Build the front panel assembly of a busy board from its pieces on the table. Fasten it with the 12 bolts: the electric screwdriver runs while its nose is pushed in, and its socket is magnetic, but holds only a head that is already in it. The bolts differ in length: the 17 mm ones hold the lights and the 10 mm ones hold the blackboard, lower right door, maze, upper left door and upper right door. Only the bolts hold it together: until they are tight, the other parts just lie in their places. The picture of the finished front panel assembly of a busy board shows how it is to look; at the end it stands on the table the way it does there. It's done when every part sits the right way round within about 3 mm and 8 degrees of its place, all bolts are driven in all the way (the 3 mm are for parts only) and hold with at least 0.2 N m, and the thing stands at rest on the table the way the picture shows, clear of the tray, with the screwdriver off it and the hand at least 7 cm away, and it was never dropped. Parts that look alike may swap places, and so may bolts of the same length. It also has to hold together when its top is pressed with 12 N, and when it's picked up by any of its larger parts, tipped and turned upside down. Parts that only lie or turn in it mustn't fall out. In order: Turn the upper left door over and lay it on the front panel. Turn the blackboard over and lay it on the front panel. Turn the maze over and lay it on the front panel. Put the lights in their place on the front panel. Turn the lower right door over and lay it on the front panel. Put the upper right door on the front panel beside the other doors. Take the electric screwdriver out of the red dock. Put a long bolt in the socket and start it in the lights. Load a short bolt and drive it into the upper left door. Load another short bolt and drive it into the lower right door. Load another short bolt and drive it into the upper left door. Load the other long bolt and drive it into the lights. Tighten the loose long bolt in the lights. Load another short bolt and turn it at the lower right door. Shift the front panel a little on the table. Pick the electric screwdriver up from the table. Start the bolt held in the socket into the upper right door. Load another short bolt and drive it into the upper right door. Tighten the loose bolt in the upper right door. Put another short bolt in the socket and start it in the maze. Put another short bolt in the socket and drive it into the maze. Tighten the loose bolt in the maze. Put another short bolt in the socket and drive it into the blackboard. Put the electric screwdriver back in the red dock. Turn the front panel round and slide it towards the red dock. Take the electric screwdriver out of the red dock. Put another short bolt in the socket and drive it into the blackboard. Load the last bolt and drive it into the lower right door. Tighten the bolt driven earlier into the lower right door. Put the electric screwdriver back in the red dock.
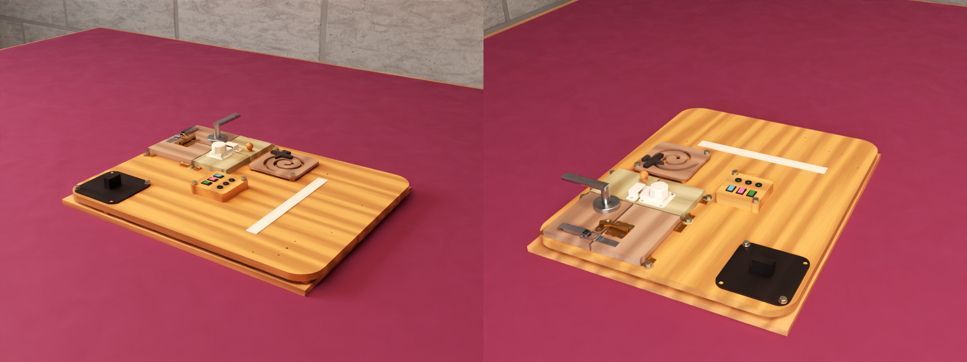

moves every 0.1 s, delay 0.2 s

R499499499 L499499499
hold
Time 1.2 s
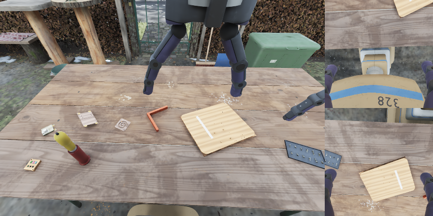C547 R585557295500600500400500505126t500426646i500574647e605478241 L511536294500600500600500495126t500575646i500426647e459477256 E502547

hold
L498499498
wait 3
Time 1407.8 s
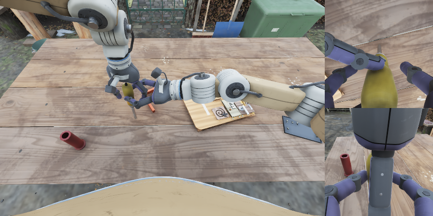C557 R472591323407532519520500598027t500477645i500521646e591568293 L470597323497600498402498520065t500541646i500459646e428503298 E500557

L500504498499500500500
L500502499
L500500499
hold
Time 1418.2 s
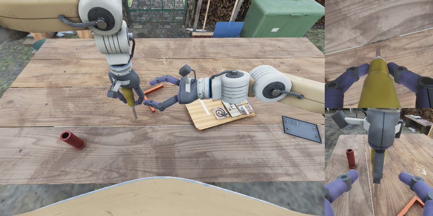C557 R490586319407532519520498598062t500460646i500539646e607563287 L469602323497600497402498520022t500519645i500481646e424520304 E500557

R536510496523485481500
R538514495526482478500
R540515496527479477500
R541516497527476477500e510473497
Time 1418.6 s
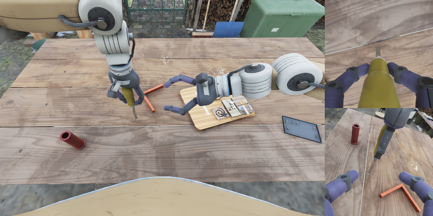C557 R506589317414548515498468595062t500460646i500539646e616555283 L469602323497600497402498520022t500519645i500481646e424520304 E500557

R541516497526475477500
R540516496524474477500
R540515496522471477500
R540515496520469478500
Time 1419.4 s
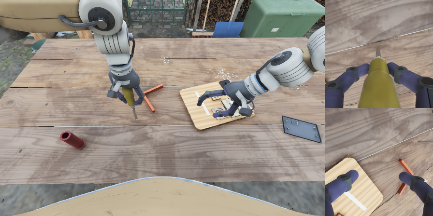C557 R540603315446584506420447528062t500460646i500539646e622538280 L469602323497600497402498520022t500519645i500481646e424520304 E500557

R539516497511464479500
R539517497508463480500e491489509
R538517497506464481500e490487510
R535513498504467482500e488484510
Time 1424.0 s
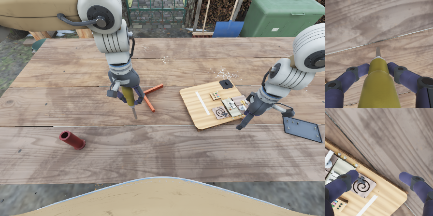C557 R577619312500600500436500423062t500460646i500539646e617527285 L469601323497600497402498520022t500519645i500481646e424520304 E500557

hold
hold
hold
hold
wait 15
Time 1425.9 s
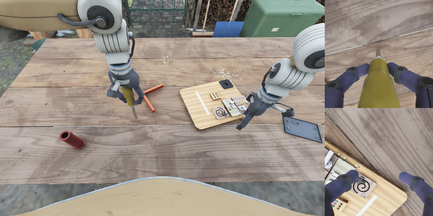C557 R577619312500600500436500423062t500460646i500539646e617527285 L469601323497600497402498520022t500519645i500481646e424520304 E500557

hold
hold
hold
hold
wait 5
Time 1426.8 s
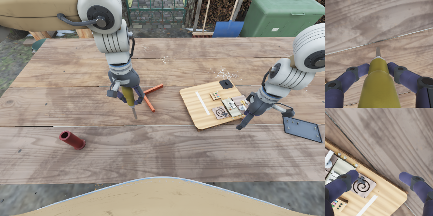C557 R577619312500600500436500423062t500460646i500539646e617527285 L469601323497600497402498520022t500519645i500481646e424520304 E500557

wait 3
Rt500498501i500502501
Rt500490503i500510503
Rt500479503i500522503
Rt500474501i500529500
Rt500478498i500525497
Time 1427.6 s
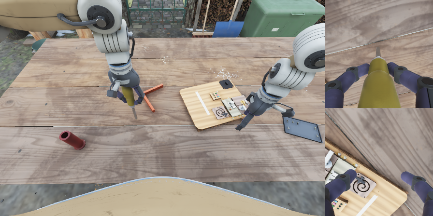C557 R577619312500600500436500423075t500454648i500545648e617527285 L469601323497600497402498520022t500519645i500481646e424520304 E500557

Rt500486497
Rt500491497i500506498
Rt500495499
Rt500499500
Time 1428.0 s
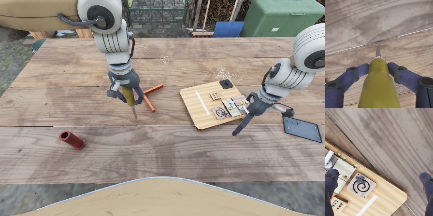C557 R577619312500600500436500423126t500428647i500573647e617527285 L469601323497600497402498520022t500519645i500481646e424520304 E500557

hold
hold
hold
hold
hold
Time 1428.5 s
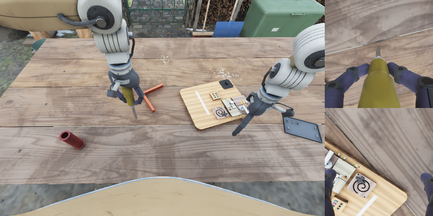C557 R577619312500600500436500423126t500425646i500574646e617527285 L469601323497600497402498520022t500519645i500481646e424520304 E500557

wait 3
R499499499500498500500t500501500i500498501 L498498500
R496500500500492499500t500508503i500487504e494497505 L496498505e502496499
R492501501500484499500t500517505i500474506 L492497513501500500500
R486502503499474499500t500528505i500457504 L487494523i500542475e504487497
R482504504499466498500t500525503i500461501 L482492531e508481496
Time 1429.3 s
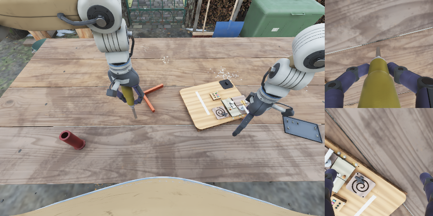C557 R576619312501600500440500420126t500427647i500571648e616527285 L469601324497600497402498520022t500519645i500481646e424519304 E500557

R480506505499461498500t500525499i500463495 L479490537e512484496
R479506505498458498500t500515496i500480493 L478490539
R479505505498459498500t500523490i500477486 L479490536
R479505505498459498500i500488490 L482491531
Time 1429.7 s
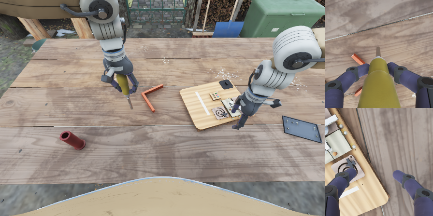C557 R570622314503600499483500401050t500459652i500525651e608527292 L462599337497600497402498520022t500519645i500481646e427513303 E500557

R479505504498458499500t500519491i500486489 L487493522502499501500
R480505504497458499500t500511494i500493492 L492495513
R480505505497458498500t500503495i500503495e470498511 L496497504
R480506505497459498500t500486501i500512494 Le504502500
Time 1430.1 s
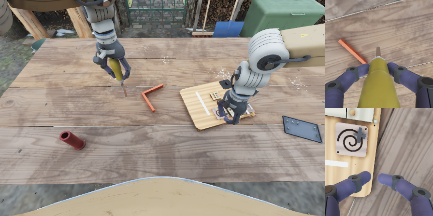C557 R561625316506600498544495410005t500482642i500504638e598527297 L455596351497600497402498520022t500519645i500481646e434515302 E500557

R481504505496461499500t500482504i500504492
R483504505496464499500t500492502i500491488 L499497498
R488504503497474499500t500510496i500482485
R492501502499484500500t500517493i500483488
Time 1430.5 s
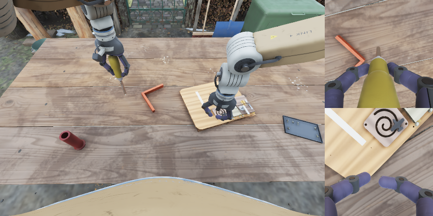C557 R553627319510599497587490452016t500476640i500508629e585526302 L454596353497600498402497519022t500519645i500481646e436515302 E500557

R496499499500492500500t500512495i500491495
Rt500488504i500519514
Rt500497496i500524515
Rt500500494
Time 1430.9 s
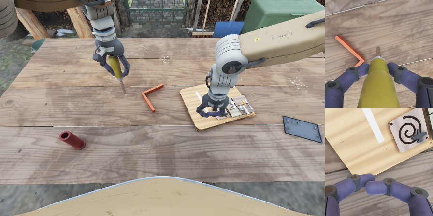C557 R549629320512599497597488479000t500488635i500490615e579526303 L454596353497600498402497519022t500519645i500481646e436515302 E500557

Rt500506492i500510504
R500499499
B500496499
B501489498
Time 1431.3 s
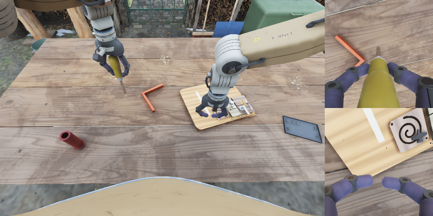C557 R549629320512599497597488479011t500485631i500513630e579526303 L454596353497600498402497519022t500519645i500481646e436515302 E500557

L501498497 B502480497
B502471495
B502462494
B503456493
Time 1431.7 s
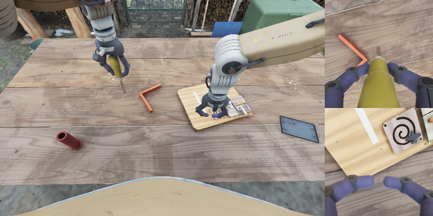C557 R550629320512599497597487479012t500485630i500514631e582526303 L455596353497600498402497519022t500519645i500481646e439515303 E500557

B503448491
B504442490
B504438490
B504433489
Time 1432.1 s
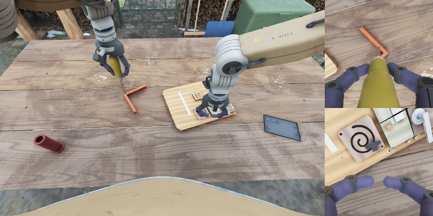C557 R550629320512599497597488479012t500485630i500514631e584526303 L455596353497600498402497519022t500519645i500481646e440515303 E500557

B504432489
B504431489
B504429488
B504431488
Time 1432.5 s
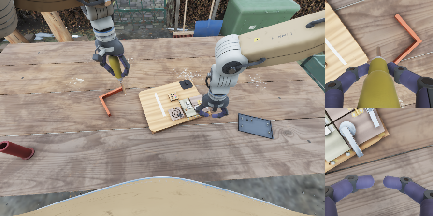C557 R549629320512599497597488479012t500485630i500514631e579526303 L454596353497600498402497519022t500519645i500481646e436515302 E500557

B504435489
R498498499500500500500 B504437490
B504445491
B503451492
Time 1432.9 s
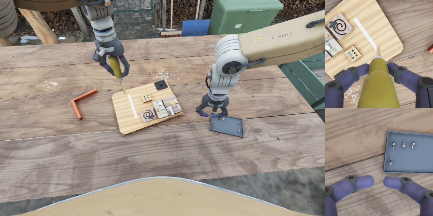C557 R549629320512599497597488479012t500485630i500514631e583526303 L454596353497600498402497519022t500519645i500481646e440515303 E500557

B503456493
B502465494
B502474495
B501482497
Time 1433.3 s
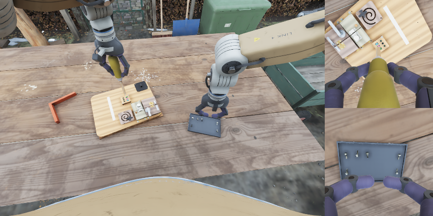C557 R549629320512599497597488479012t500485630i500514631e581526303 L454596353497600498402497519022t500519645i500481646e438515302 E500557

B501491499
hold
hold
hold
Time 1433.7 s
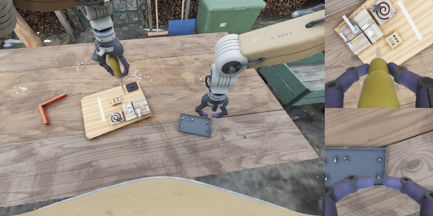C557 R549629320511599497597488479012t500485630i500514631e578526303 L454596353496600498402497519022t500519645i500481646e435515302 E500557

hold
hold
hold
hold
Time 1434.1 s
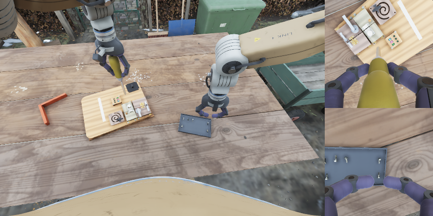C557 R550629320512599497597488479012t500485630i500514631e580526303 L454596353497600498402497519022t500519645i500481646e436515302 E500557

hold
hold
hold
hold
R501501499 L500498497
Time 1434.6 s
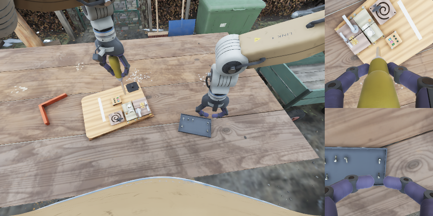C557 R549629320512599497597488479012t500485630i500514631e579526303 L454596353497600498402497519022t500519645i500481646e436515302 E500557

R502506499 L503500497
R503512499 L505503497
R504519498 L505508497
R504523498 L504512497
R504522499 L503515497
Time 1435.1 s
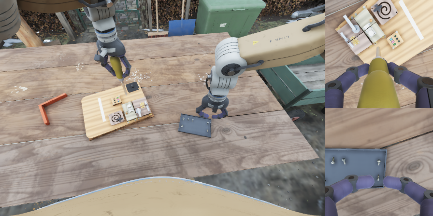C557 R550632320512599497597488479012t500485630i500514631e579528303 L456597353497600498402497519022t500519645i500481646e437516302 E500557

R502518499 L501514498
R500511499 L499510497
R500506499 L499505497
L499502497
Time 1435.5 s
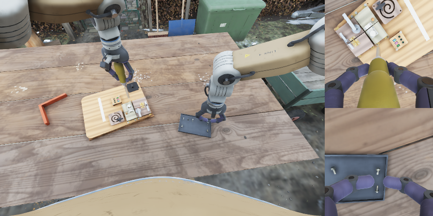C557 R552642320512599496597488479012t500485630i500514631e579535304 L457603353497600498402497519022t500519645i500481646e438520303 E500557

hold
hold
hold
hold
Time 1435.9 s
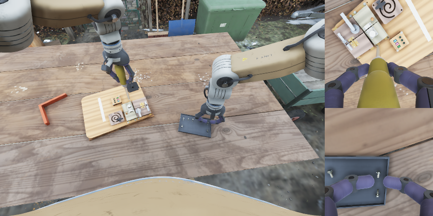C557 R552643320512599497597488479012t500485630i500514631e579537304 L457606353497600498402497519022t500519645i500481646e437521304 E500557

hold
hold
hold
hold
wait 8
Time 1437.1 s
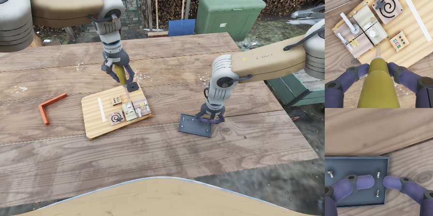C557 R552643320512599497597488479012t500485630i500514631e579537304 L457605353497600498402497519022t500519645i500481646e437521304 E500557

hold
hold
hold
hold
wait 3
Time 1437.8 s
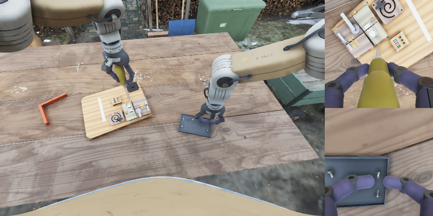C557 R552643320512599497597488479012t500485630i500514631e579537304 L457605353497600498402497519022t500519645i500481646e437521304 E500557

hold
hold
hold
hold
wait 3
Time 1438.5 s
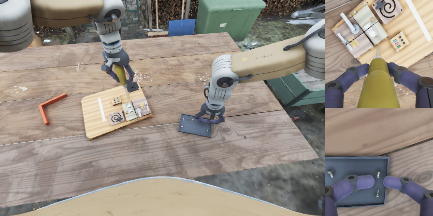C557 R552643320512599497597488479012t500485630i500514631e579537304 L457605353497600498402497519022t500519645i500481646e437521304 E500557

L500498497
L501499496
L501500495
L501501494
L500501495
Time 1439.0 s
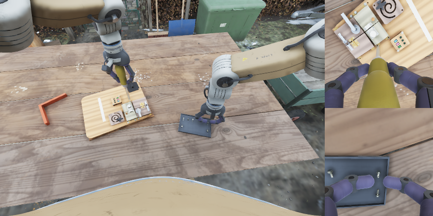C557 R552643320512599497597488479012t500485630i500514631e579537304 L457606352497600498402497519022t500519645i500481646e437521304 E500557

L499501496
hold
L500499498
L500498498
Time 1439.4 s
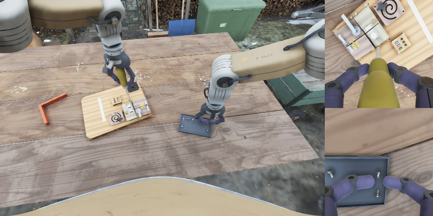C557 R552643320512599497597488479012t500485630i500514631e579537304 L457607351497600498402497519022t500519645i500481646e436521304 E500557

hold
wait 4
L499499497
hold
L499499498
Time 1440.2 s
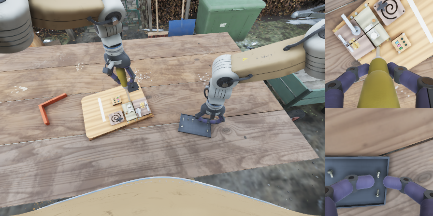C557 R552643320512599497597488479012t500485630i500514631e579537304 L458607351497600498402497519022t500519645i500481646e436521304 E500557

L499499499
hold
L499499497
hold
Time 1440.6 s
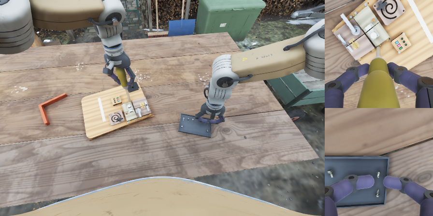C557 R552643320512599497597488479012t500485630i500514631e579537304 L457608352497600498402497519022t500519645i500481646e436522304 E500557

L499499496
hold
L500499497
L501499497
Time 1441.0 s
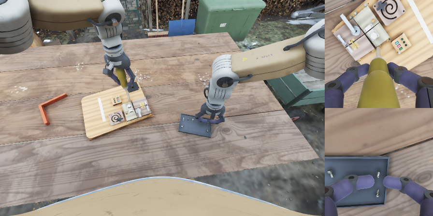C557 R552643320512599497597488479012t500485630i500514631e579537304 L457608351497600498402497519022t500519645i500481646e436522304 E500557

L501499497
L500499498
L499499499
L499499499
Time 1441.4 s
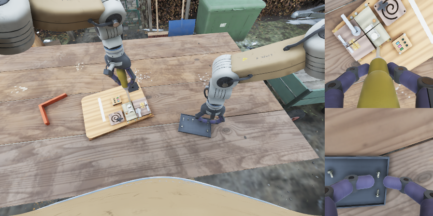C557 R552643320512599497597488479012t500485630i500514631e579537304 L458608351497600498402497519022t500519645i500481646e436522304 E500557

L498499498
L498499498
L498499497
hold
